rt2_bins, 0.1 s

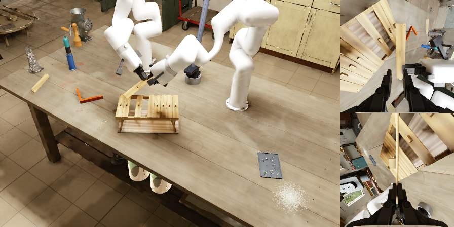R 403 -64 236, -1 70 -71, -26 -69 -68, 3. L 438 28 272, -1 -70 -71, 1 -71 70, 24. Camera 1419 793 1126, -63 -42 -65, -56 83 0

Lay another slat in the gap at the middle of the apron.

0 125 131 128 128 120 137 255 128 125 125 129 128 127 187
